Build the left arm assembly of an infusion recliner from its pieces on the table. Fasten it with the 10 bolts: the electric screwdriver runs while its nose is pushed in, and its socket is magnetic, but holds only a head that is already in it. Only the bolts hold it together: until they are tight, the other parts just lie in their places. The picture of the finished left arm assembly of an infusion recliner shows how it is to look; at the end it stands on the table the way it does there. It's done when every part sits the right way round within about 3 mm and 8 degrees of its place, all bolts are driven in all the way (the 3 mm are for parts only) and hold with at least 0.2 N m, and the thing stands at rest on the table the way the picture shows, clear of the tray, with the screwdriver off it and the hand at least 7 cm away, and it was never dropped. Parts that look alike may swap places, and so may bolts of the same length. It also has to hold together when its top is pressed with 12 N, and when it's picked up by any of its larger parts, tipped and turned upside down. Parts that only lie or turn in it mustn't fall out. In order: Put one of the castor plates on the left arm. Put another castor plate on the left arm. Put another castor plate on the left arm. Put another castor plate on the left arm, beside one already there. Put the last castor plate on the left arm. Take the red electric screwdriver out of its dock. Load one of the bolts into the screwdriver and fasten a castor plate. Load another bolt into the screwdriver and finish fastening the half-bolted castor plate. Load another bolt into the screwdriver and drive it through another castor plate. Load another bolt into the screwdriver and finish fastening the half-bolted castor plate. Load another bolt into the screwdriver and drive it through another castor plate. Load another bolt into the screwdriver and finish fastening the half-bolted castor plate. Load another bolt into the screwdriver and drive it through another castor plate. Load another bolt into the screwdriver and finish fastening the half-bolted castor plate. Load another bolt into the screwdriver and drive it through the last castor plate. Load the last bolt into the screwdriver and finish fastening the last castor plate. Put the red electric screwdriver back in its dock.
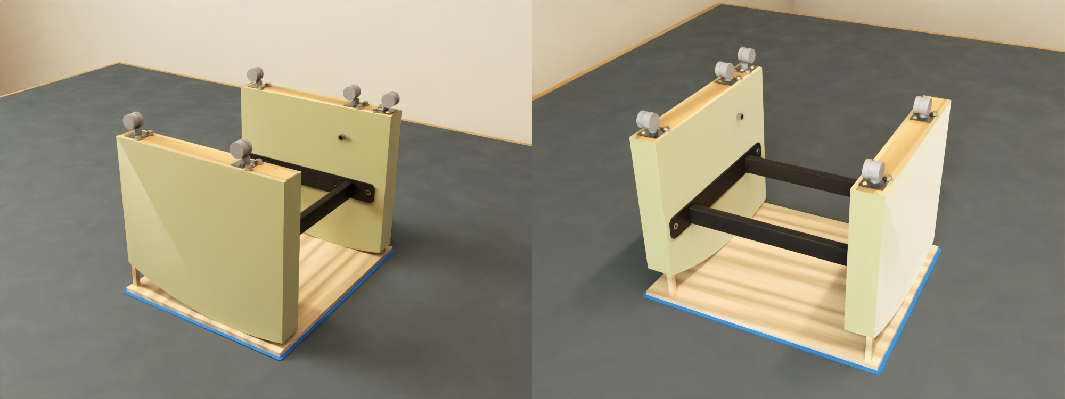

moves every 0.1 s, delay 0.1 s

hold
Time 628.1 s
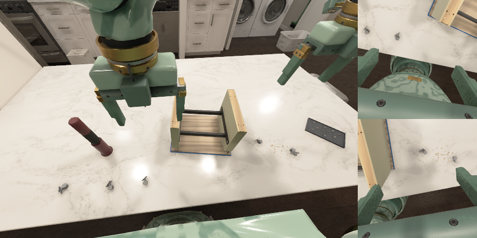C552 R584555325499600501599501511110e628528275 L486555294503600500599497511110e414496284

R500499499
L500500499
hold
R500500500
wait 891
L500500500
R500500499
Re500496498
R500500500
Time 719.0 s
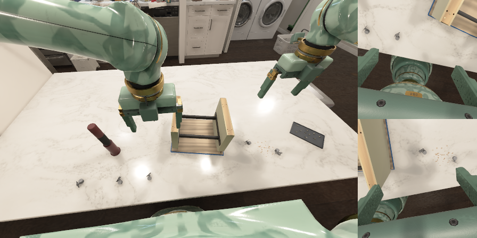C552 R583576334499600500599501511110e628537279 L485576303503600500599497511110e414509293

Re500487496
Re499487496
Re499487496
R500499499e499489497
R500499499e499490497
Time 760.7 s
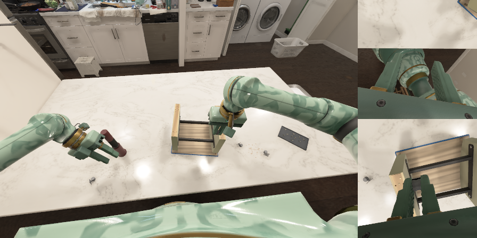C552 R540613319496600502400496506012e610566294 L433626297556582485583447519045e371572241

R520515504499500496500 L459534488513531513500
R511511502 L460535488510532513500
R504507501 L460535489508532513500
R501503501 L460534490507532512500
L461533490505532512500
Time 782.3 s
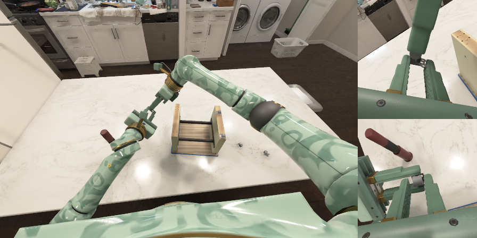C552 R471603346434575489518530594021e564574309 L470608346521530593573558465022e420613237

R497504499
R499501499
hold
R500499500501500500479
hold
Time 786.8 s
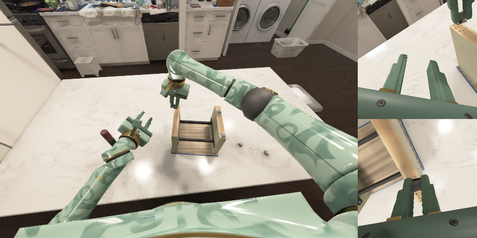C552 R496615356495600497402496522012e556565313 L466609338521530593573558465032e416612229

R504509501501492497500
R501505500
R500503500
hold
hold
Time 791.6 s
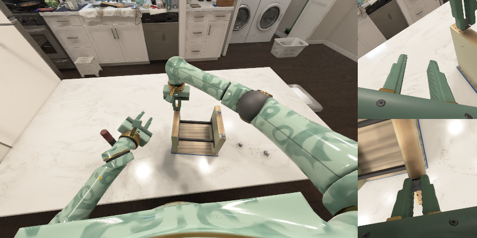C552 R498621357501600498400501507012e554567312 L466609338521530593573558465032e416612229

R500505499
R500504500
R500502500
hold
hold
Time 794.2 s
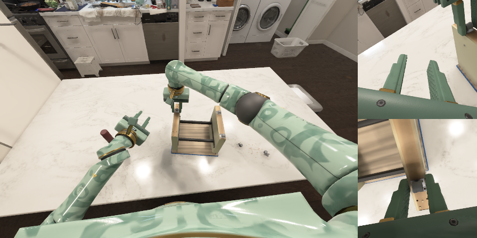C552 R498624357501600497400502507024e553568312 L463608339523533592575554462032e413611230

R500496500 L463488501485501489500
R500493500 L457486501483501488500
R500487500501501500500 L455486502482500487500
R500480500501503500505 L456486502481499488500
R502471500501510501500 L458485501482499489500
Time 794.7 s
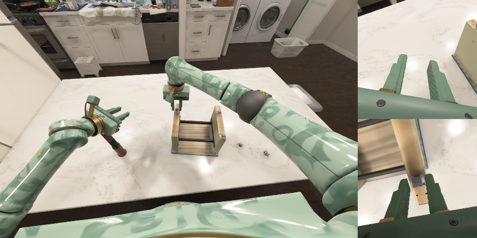C552 R498619357501600498400502508024e553567312 L440601340533552579584522450032e390597236

R504465499501518503500 L463487501484499491500
R509463498502528505500 L473490500488498493500
R516465498503537506500 L483493500492499496500
R526473497503543508500 L492496500496500498500
R535483496502545509500
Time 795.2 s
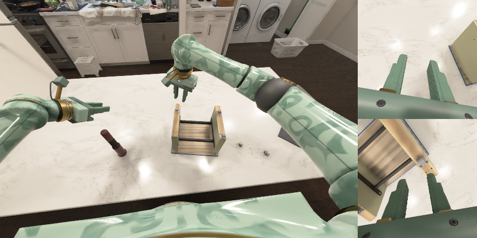C552 R503601357493600504417492555029e564559315 L425595340539564566586499450032e375580240

R542492495500545510500e553502488
R547498495499545512500
R548500494498544513500
R547500494497544513500
R547501494496544515500
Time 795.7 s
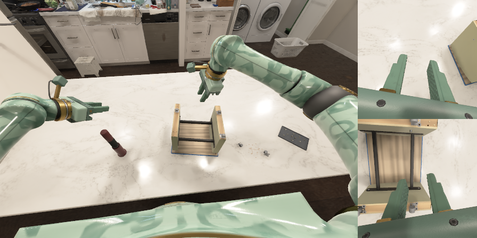C552 R527598355480597516489482598029e594559307 L424595340540564566586498450032e375579240

R547502495495543516500
R544502496495538515500
R538501496495533513500
R528501497496525510500
R517500498498515507500
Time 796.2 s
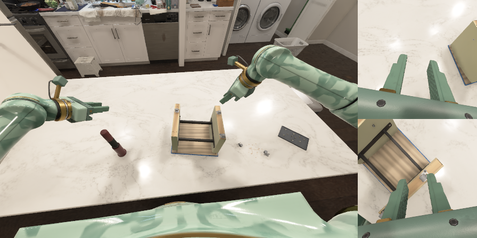C552 R550598353470591527561497579029e617558290 L424595340540564566586498450032e375579240

R509500499499508504500 L499500500
hold
hold
hold
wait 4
B500496500
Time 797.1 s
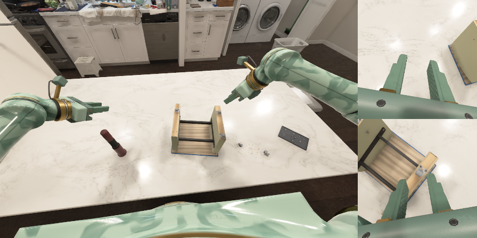C552 R553599352468590529569501572029e621557285 L424595340540564566586498450032e375579240

B500489500
B500482500
B500475500
B500469500
B500463501
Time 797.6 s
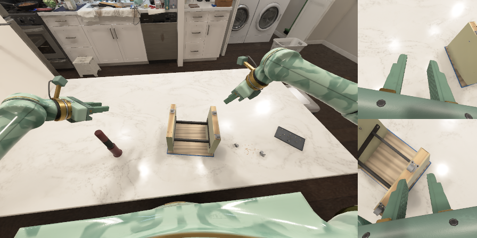C552 R553599352468590529569501572029e622557285 L424595341540564566586498450032e375579240

B500457501
B500453500
B500450500
B501446500
B501444500
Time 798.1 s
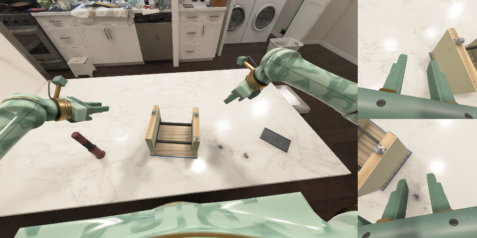C552 R553599352468590529569501572029e621557285 L424595341540564566586498450032e375579240

B500444500
B500445500
B500446501
B500449501
B500452500
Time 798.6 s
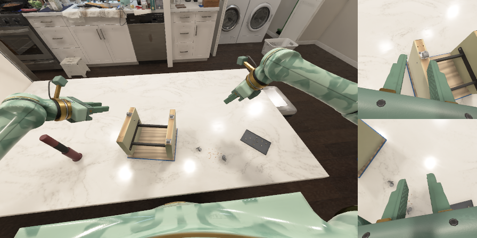C552 R553599352468590529569501572029e621557285 L424595341540564566586498450032e375579240

B500456500
B500463500
B500469500
B500474500
B500481500
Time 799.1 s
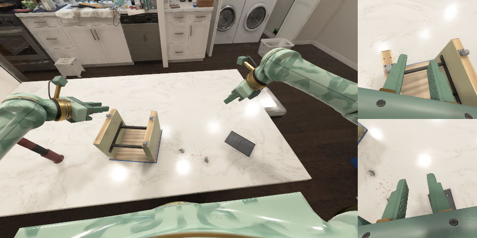C552 R553599352468590529569501572029e621557285 L424595340539564566586498450032e374579240

B500489500
hold
hold
hold
hold
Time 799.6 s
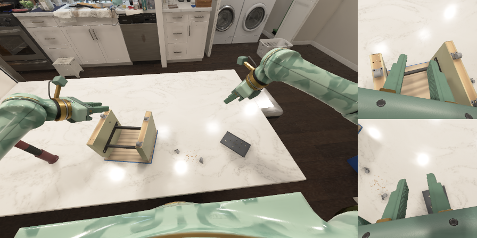C552 R553599352468590529569501572029e622557285 L424595341540564566586498450032e375579240

hold
hold
hold
hold
hold
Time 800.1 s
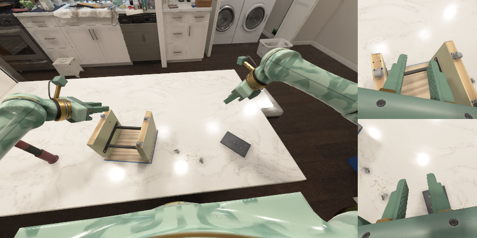C552 R553599352468590529569501572029e621557285 L424595341540564566586498450032e375579240

hold
hold
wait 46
R499501499
R495505497499501500500
R490511495498502500503
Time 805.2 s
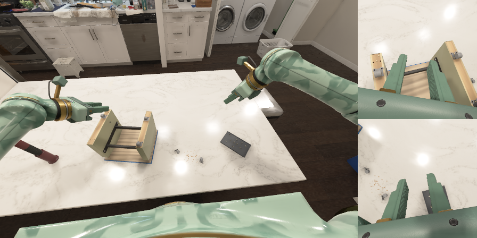C552 R553599352468590529569501572029e621557285 L424595341540564566586498450032e375579240

R484518492498503500500
R477525488497504500500
R472530486495505500500
R469533485495506500503
R469534485495507499500
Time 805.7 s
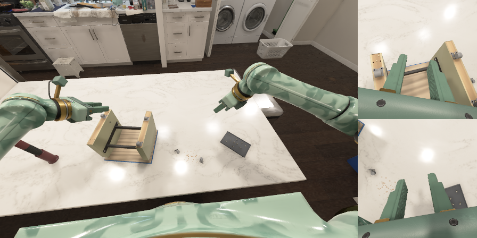C552 R542610347470592525574506567032e616563289 L424595341540564566586498450032e375579240

R468534484495507499500
R468534484495506500500
R469534485496506500504
R470535485496506499500
R470534485496506499500
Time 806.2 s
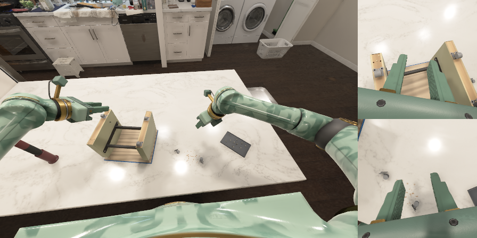C552 R525630339474594520582511557039e603575294 L424595340540564566586498450032e375579240

R469533484496506499500
R468533484495507500504
R469532485496507500500
R471532485496506499500
R474528487496505499500
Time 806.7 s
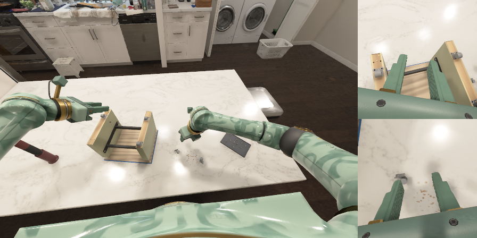C552 R508649331477596514588514545043e586587295 L424595340539564566586498450032e375579240

R479523489497504499500
R486515492499503500500
R492509495499502500504
R497503498
R499500499500500500497
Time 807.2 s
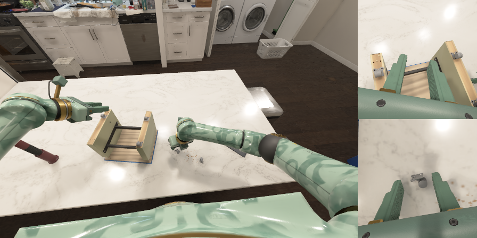C552 R498660326480597511592515538047e574593293 L424595341540564566586498450032e375579240

hold
hold
hold
hold
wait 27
R500500500500500500495
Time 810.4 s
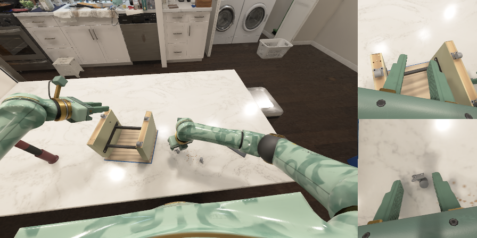C552 R497661326480597511592515538044e574594293 L424595340540564566586498450032e375579240

R499503500500498500500 L504500498501503503500
R498507501500497501494 L510500497503508507500
R498511501501497501500 L518501495506515513500
R498513501501497500497 L525502493508521519500
R498513500 L532502491510527524500
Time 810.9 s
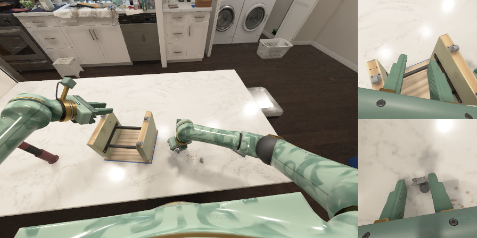C552 R496664326479597511590515541030e573594293 L430596339541566563576514436032e375579241

R498512500500499500500 L537503490511532527500
R499509501 L539504489512534527500
R499504501 L539503489513534526500
R499501500 L539503490513535525500e515507524
R500500500500500500470 L539503490513535524500
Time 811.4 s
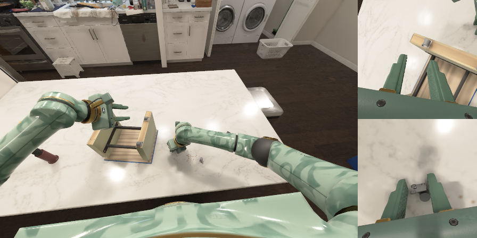C552 R495669326479597510589515543030e570596292 L451598333541574554508556417032e380581251

L539503490513536524500
L538503491513535522500
L535504492512532519500
R500499499 L531506493510527516500
R500496499 L524508497507520511500
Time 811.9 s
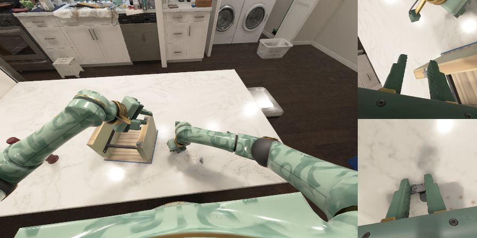C552 R495669327479597510589515543022e570596292 L472601328541579545437560451032e389583266

R500491500 L517508500504513506500e514507508
R499484501498502502500 L510506502502506503500
R498479501496506505500 L504504502
R495474502491511508500 L501502501
R491470503486515512500
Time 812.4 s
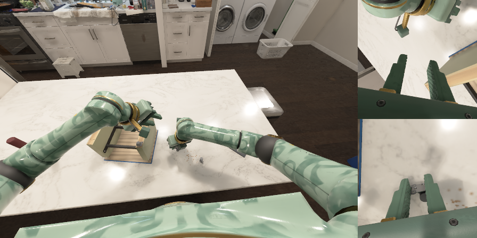C552 R495661327474596507591521536022e573594293 L478605328541581542424556466032e396585270

R489468504481520515500
R488467506478523517500
R487467506475522516500
R488466506473522515500
R488466505472520514500
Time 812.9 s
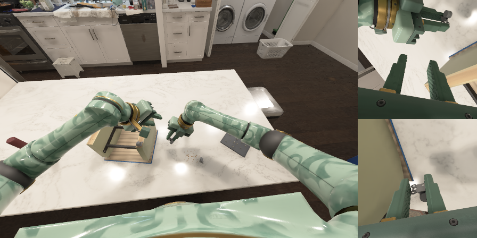C552 R488643330447584486585551484022e576591295 L478605328541581543425556466032e396585270

R488465506471518512500
R488463508474515510500
R488461508479511507500
R489463508487506504500
R490467509493503502500
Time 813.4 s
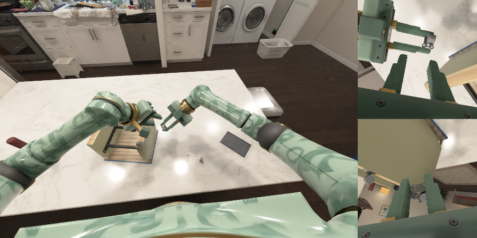C552 R482623334427561470564546439022e574587299 L478605328541581543425556466032e396585270

R493475507
R496484504499500501500
R498492502500500501500
hold
hold
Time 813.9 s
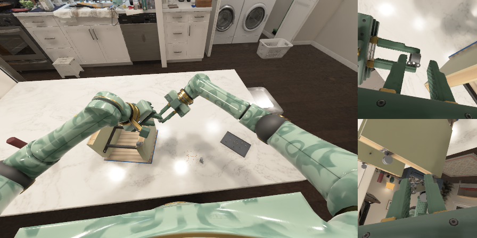C552 R479613337425559468562545436022e571582304 L478605328541581543425556466032e396585270

R500500499
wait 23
L501501500500500500494
L503503502
L505506503501500500496
L507509504
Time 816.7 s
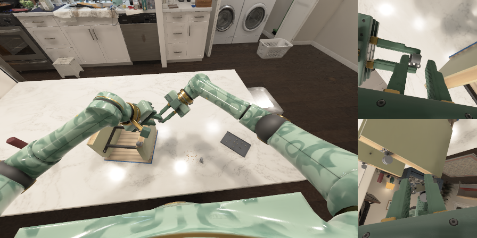C552 R479613337425559469562545436022e571582303 L479606329541581542425556466026e396586270

L507509505
L504507505
L503505503
hold
L500500499500500501503
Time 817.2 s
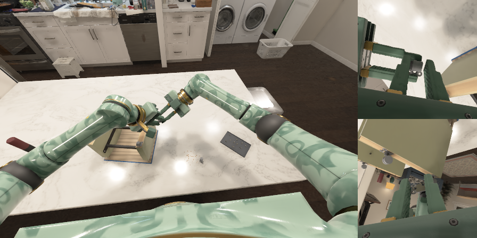C552 R479613337425559469562545436022e571582303 L481610331541580543425557466022e399588271

L500500499500500501478
hold
hold
hold
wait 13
R500499500500500500514
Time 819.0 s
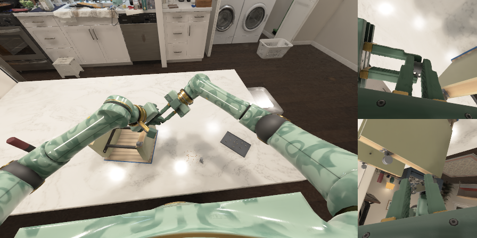C552 R479613337425559469562545436022e571582303 L482610331540581543424556466012e400588271

R500499500500500500510
hold
L500499500
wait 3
R503499501
R506498504 L500499499
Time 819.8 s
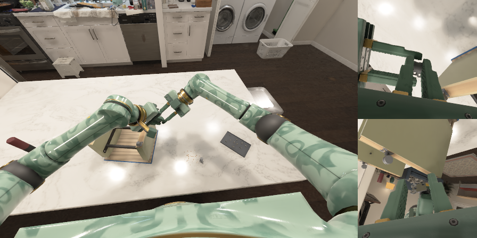C552 R479613337425559469562545436032e571582304 L482610331540581543424556466012e400588271

R511497507501499500500 L499498498
R515498507504496500505 L497495498500499499500
R518503503511491501500 L492492498498496498500
R520510498517484501507 L485491500495491497500
R521517491524476502500 L476491504491482495500
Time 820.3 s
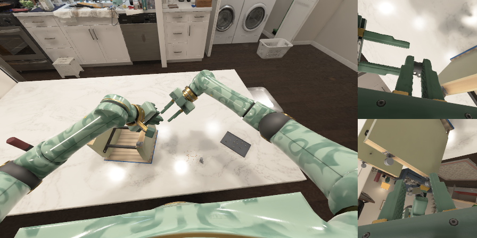C553 R486613339427561468566550444037e574581304 L480608331540581543426557463012e398587270

R521522485529471502500 L467492509487474492500
R522525483530467502500 L461495515484467490500
R522526482530464502500 L457497519482462489500
R522526483528462502500 L455499520482460488500e491491498
R522525483526461502504 L455500520484459488500
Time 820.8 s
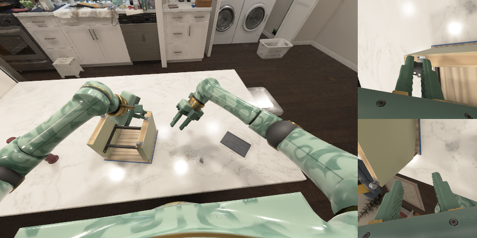C552 R498626332443576468575564518044e580585299 L462605337532586541467550420012e391581270

R522525482524460502500 L455501519486457489500
R522525482522459502500 L456501519487457489500
R522525483520458501497 L456501520488457489500
R523526483519456501500 L456502520489457490500
R523525482516456501500e505511487 L457504520490456490500
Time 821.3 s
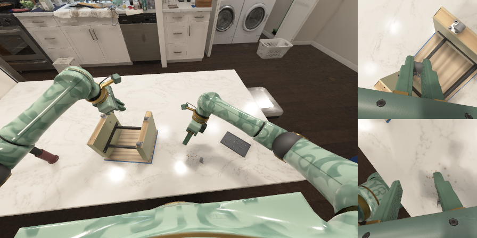C552 R510640323465588470528541587045e585591292 L437605349520591537549524416012e387576270

R523524482514455500500 L458508519492456490500
R522524482512455499500 L462514517494459492500
R522524483510456499500 L467518514495464493500
R520522485507459499500 L476518510497473495500
R518519486505463499500 L484516506499481497500
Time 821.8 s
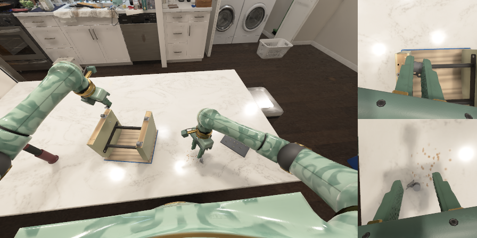C552 R523654313489596474448517584045e588595285 L415611360508594534597501475012e388574273

R512513490503474499500 L492511502500490499500
R507508494502485499500e500504494 L498507501
R504503497501493499500
R501500499500498500500
hold
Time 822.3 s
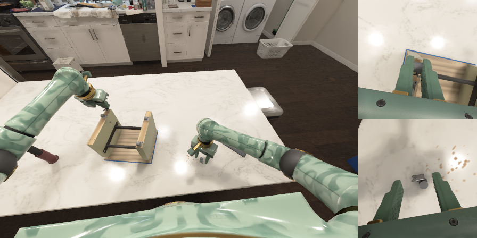C552 R529661308502597477418514555045e589597282 L410617362505594534600497493012e390576273

hold
hold
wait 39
L499501500
L499504500
L499506500
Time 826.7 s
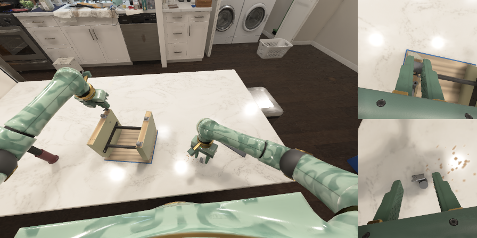C552 R529661308501597477418514555045e589597282 L409617362505594534600498492012e390576273

L499507499
L500506499
L500504500
L500502500
L500501500
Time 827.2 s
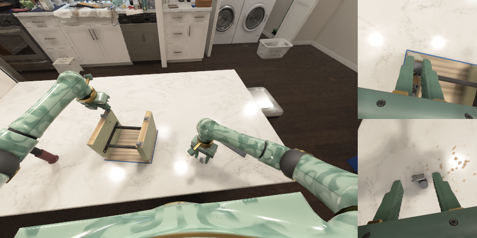C552 R529661308501597477418514555045e589597282 L409621362505594534600498492012e390577273

hold
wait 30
R500500500500500500495 L500501500500500501514
R500502499 L500501500500500500512
R500504499500500499490
R500508498
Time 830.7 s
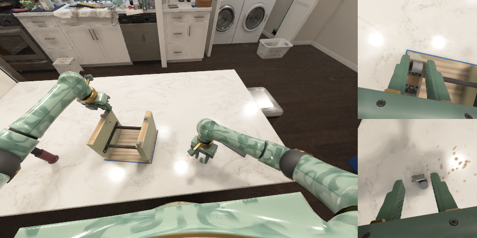C552 R529661308502597477418514555033e589597282 L409621362505594534600498492024e390577273

R500512496500499500500 L500499499
R500514495 L500497499
R500512497 L500494498
R500509498 L501489498
R501506498500500500503 L502484497500501500504
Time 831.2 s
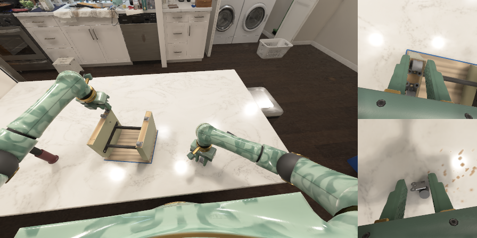C552 R529668307502597477417515554033e587600280 L409620362505594534600498492024e390577272

L508481495499503499500
R500500500500500500466 L517481493498505497500
R500500500 L528484492498509495500
L539487491497512494500
L546490491497514492500
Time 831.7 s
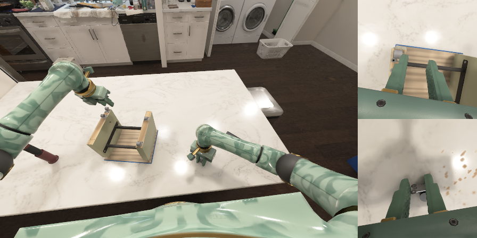C552 R529669307502597477417515554022e587600280 L419610358513594531598492482028e389574273

L549491491497515491503e513505509
R500498500 L550491490497515491500
R500495500 L550492490498515491500
R500489501502499501500 L549494491499515490500
R498483502503497502500 L548497490499515490500
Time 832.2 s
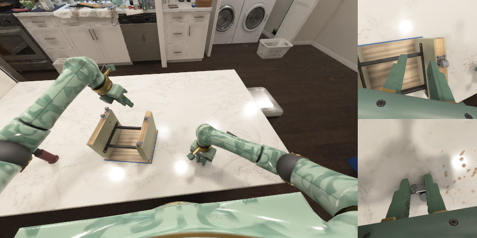C552 R529667307502597477417514554021e587600280 L446606353536591519586475456031e395576278

R495479507506491504500 L547500490500514490500
R491477512510485507500 L549503490500514489500
R488478516514480509500 L549504490501514489500e525516505
R486478520518475511500 L550504490501514489500
R485479522521473510500 L547505491502513489500
